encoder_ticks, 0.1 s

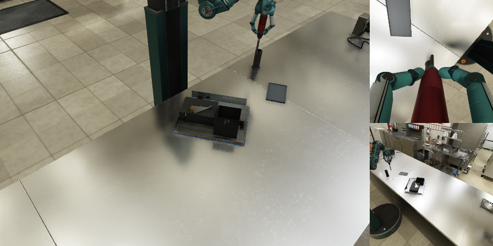R joints -34 10 125 -20 -98 -158, 403 174 270, 1 -1 -100, -100 -5 -1, 28, tips 0 -22 152, 20 11 152, -20 11 152. Torso joints 798. Base. Camera 1154 -1002 932, -54 48 -69, 67 74 0
1656,2158,3469,1817,932,248,28,0,-22,152,20,11,152,-20,11,152,798,0,0,2048

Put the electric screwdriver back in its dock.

1591,2161,3469,1842,941,220,13,0,2,139,-12,-7,129,13,-6,129,798,0,0,2048
